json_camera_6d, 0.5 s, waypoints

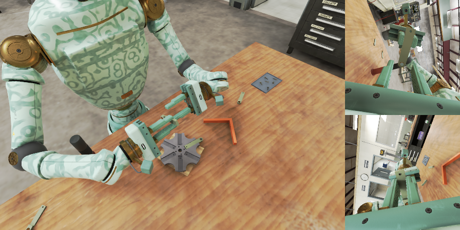R -7 23 529, 77 -53 35, 37 82 43, 17. L -2 -9 584, -79 53 -32, -38 -82 -43, 38. Base. Camera 712, -7 -61 -79
{"right": {"position": [-0.007, 0.023, 0.529], "rotation": [0.512, 0.201, -0.835, 0.372, 0.824, 0.426], "gripper": 0.017}, "left": {"position": [-0.002, -0.009, 0.584], "rotation": [0.488, 0.217, -0.845, -0.375, -0.822, -0.428], "gripper": 0.038}, "base": [0.000, 0.000, 0.000]}

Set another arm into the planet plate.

{"right": {"position": [-0.007, 0.023, 0.529], "rotation": [0.512, 0.201, -0.835, 0.373, 0.824, 0.427], "gripper": 0.000}, "left": {"position": [-0.021, 0.004, 0.577], "rotation": [0.496, 0.209, -0.843, -0.374, -0.824, -0.425], "gripper": 0.037}, "base": [0.000, 0.000, 0.000]}
